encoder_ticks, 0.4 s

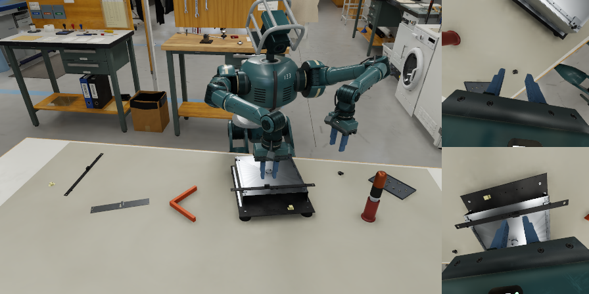R joints 105 14 -106 50 -72 90 36, 608 -137 145, 1 -1 -100, -4 -100 1, 30. L joints 119 33 -112 90 -66 85 -24, 493 162 171, 0 -1 -100, -97 -26 0, 44. Torso joints 258. Base. Camera 1477 -396 822, -84 9 -53, 12 99 -2
3240,2209,844,2618,1229,3072,2462,30,3403,2426,769,3069,1302,3014,1770,44,258,0,0,2048

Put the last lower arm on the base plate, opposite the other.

3272,2200,835,2595,1255,3098,2448,30,3401,2426,768,3070,1300,3012,1771,44,259,0,0,2048
